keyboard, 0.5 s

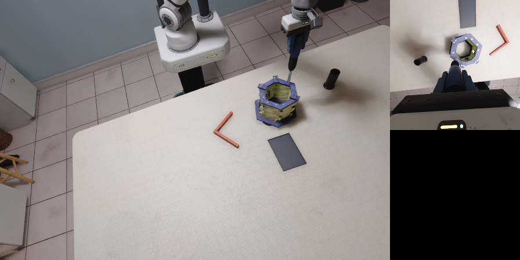R 248 616 671, 1 100 -3, -97 0 -24, 34. Base. Camera 937, -15 85 51, 98 17 0

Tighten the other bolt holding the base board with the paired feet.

> f2 x14
